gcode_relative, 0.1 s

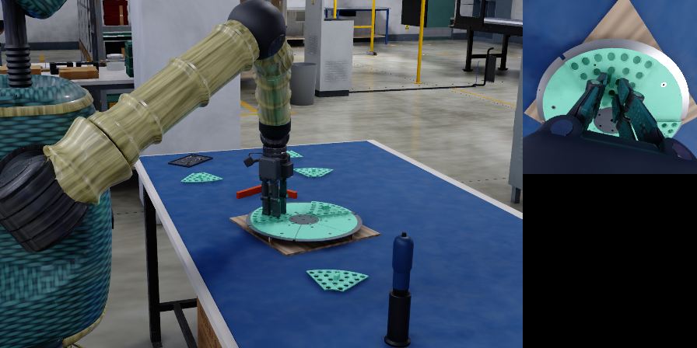R 651 313 53, 0 0 -100, 74 68 0, 20. Base. Camera 107 -1346 646, 28 92 -27, 96 -29 0

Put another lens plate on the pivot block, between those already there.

G91 G1 X0.2 Y1.0 Z-0.5 A0.0 B0.0 C0.0 S23.9
